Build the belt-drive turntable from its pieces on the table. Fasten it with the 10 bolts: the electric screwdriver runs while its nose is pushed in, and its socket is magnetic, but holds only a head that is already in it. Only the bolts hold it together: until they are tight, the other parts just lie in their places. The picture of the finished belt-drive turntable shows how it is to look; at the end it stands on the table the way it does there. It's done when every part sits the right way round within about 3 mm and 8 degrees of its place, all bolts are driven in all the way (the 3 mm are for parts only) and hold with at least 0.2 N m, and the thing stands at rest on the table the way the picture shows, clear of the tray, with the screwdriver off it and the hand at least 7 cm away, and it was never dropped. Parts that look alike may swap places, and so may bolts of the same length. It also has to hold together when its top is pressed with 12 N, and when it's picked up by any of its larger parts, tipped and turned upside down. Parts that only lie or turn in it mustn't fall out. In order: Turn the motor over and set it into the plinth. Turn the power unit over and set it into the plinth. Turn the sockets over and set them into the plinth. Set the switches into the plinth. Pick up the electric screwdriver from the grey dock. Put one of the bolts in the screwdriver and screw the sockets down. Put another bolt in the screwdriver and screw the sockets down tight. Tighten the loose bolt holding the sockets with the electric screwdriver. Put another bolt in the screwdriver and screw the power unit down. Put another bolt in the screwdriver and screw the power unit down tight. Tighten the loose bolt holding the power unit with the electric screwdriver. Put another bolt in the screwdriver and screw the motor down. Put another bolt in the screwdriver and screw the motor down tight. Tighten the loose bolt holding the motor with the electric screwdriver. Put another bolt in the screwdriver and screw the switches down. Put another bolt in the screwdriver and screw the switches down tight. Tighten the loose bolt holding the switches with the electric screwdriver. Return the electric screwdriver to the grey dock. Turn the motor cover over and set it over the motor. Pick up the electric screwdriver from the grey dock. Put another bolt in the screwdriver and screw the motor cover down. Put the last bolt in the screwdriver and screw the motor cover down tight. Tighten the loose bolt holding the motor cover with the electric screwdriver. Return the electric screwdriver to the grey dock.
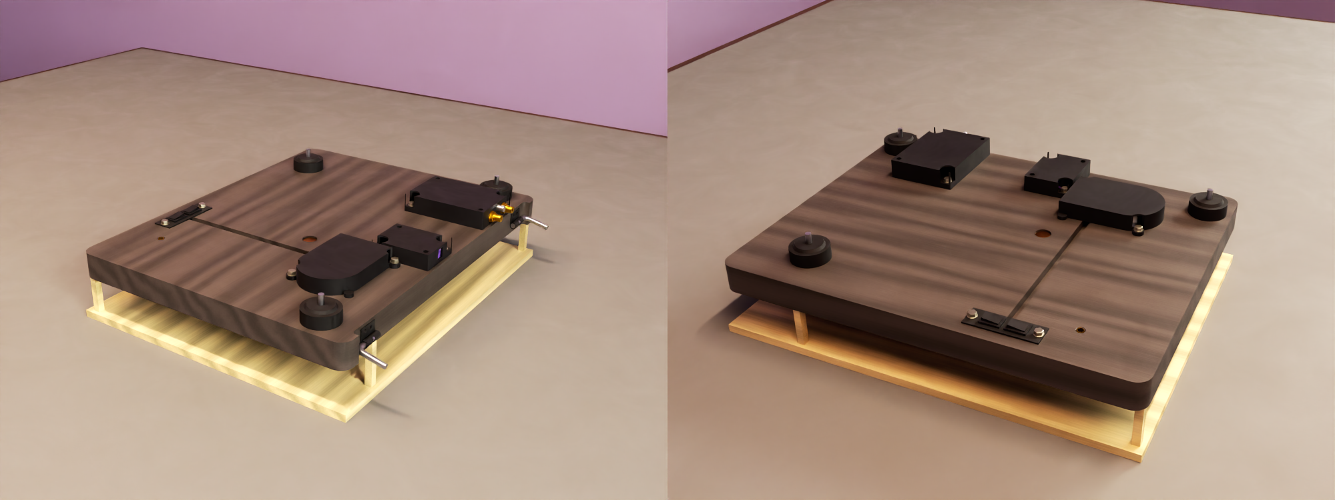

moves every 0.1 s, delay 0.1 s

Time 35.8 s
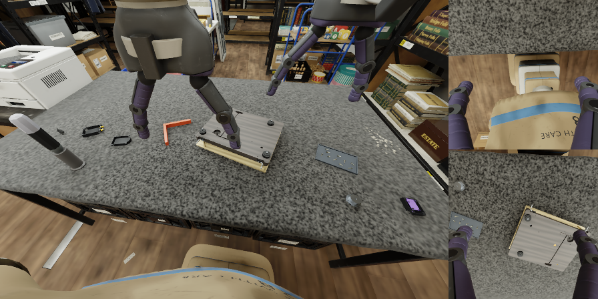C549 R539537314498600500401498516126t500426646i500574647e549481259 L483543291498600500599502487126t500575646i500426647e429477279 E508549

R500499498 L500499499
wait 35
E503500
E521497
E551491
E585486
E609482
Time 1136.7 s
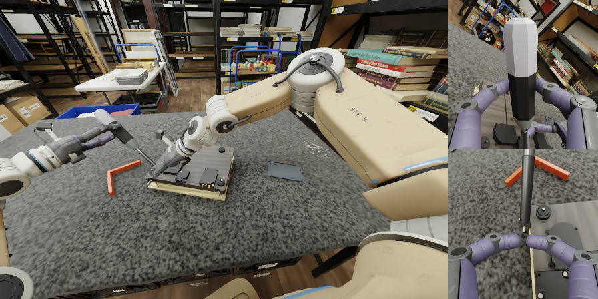C539 R440597338429570511528514595005t500489630i500511631e542523328 L414566352550506586560426470025t500520645i500479646e406581254 E472539

hold
hold
hold
hold
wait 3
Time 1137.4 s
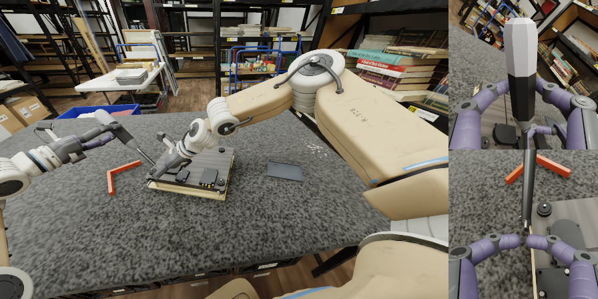C539 R441598338429570511528514595005t500489630i500511631e543523329 L414566352550506586560426470025t500520645i500479646e406581254 E472539

hold
hold
hold
hold
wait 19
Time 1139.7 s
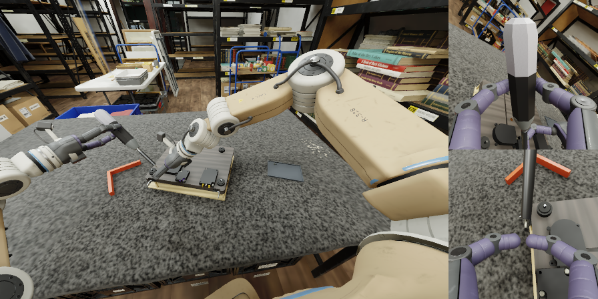C539 R441598338429570511528514595005t500489630i500511631e543523329 L414566352550506586560426470025t500520645i500479646e406581254 E472539

hold
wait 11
R504498501497504500500 L505497500501500503500
R509497504493509500500 L509495503502499507500
R516496508488517499500 L514494505504498512500
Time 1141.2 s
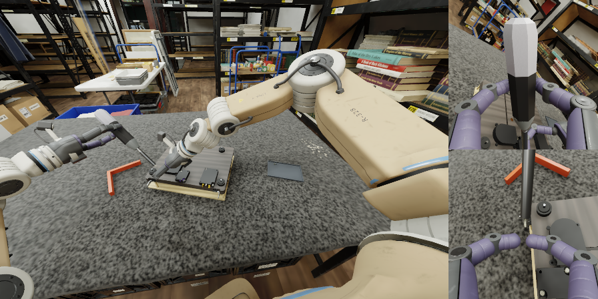C539 R442598338430570511530515594005t500489630i500511631e544523329 L415565353550507586562427470025t500520645i500479646e407581254 E472539

R523495514483525499500 L519493507506498517500
R528494517479531499500 L521492509507499519500
R530494518476536499500 L523492509508499519500
R533494519474539499500 L525493508509500520500
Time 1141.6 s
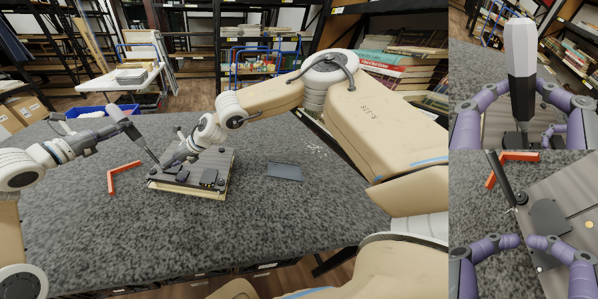C539 R450596345435574517560536572006t500489630i500511631e550523330 L422564356546511588577446466025t500520645i500479646e411582255 E472539

R534494518475540500500 L526494506509501519500
R535494517475541501500 L527494506510502518500
R534495517476541501500 L529494505510503518500
R534496516477541502500 L525499503508503516500
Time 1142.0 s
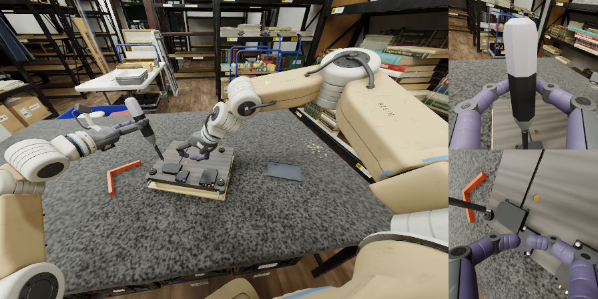C539 R466595354446581523584553508006t500489630i500511631e559522330 L433562360544511589588476460025t500521645i500479646e417584256 E472539

R535497515478542503500e512498499 L519507501506502511500
R534498514480542503500 L510510500504501505500
R536498514480543503500 L504509499
R535500512480543504500 L500505498
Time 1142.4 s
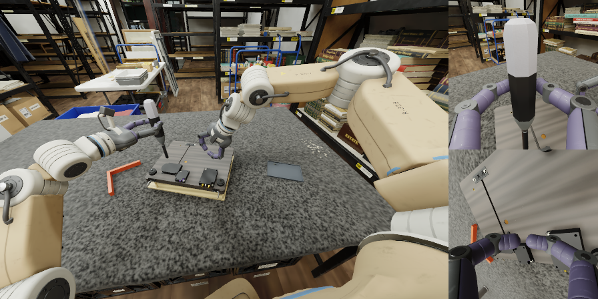C539 R482594362457587525564549441006t500489630i500511631e566522330 L441565362545511589589496455025t500521645i500479646e420586255 E472539

R535501511481544505500 L499502498500500500500
R535502510482544504500
R534503509483543505500 L500497498
R534504509484544505500
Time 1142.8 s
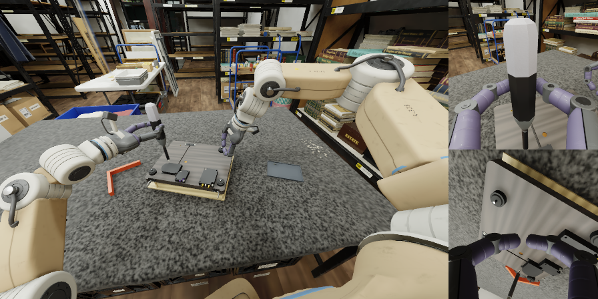C539 R499596368467591524507528404006t500489630i500511631e573524329 L441567362545511589589496455025t500521645i500479646e420587254 E472539

R536505509485545505500e510504498
R535506507485544505500
R534506505486544505500e510503498 Li500544473
R534507505487545505500e510501497
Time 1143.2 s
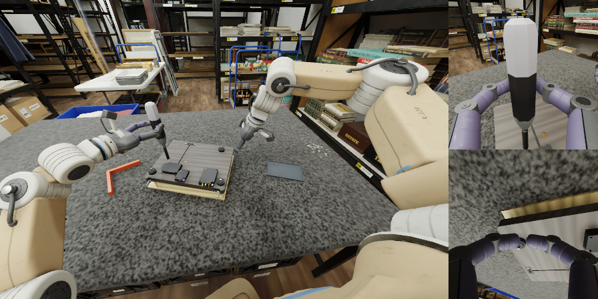C539 R514598371473594522450506414006t500489630i500511631e579526328 L441567362545511589589496455025t500521645i500479646e420587255 E472539

R535509505488545505500e509500497
R534510504489545505500
R533509504490545504500e508504498
R533511503490545504500e506501498
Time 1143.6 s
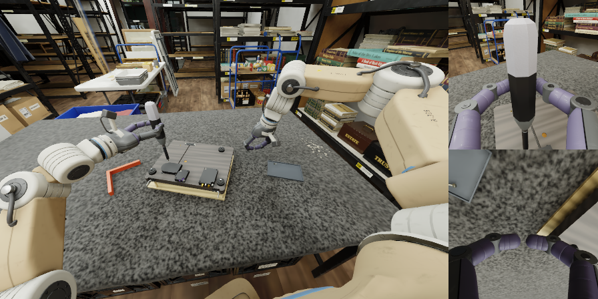C539 R530603373479596520407487466006t500489630i500511631e585527326 L441566362545511589589496455025t500521645i500479646e420587254 E472539

R534512502490546504500
R533512501491546504500
R534513500491547503500
R532513500492545502500e504506499
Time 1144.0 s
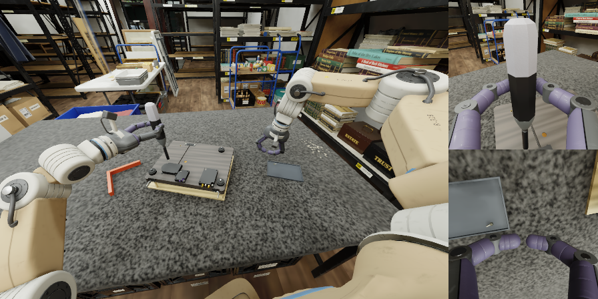C539 R547610373486598516413480544006t500489630i500511631e590530325 L441567362545511589589496455025t500521645i500479646e420587254 E472539

R529514499493543502500e502502499
R522515499495532502500
R510517499498515501500
R503516498499505500500
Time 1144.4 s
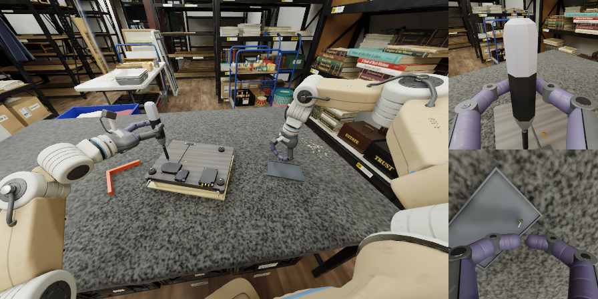C539 R558616373491599512455485588006t500489630i500511631e593532323 L441566362545511589589496455025t500521645i500479646e420587255 E472539

R500511498
R500505498
hold
hold
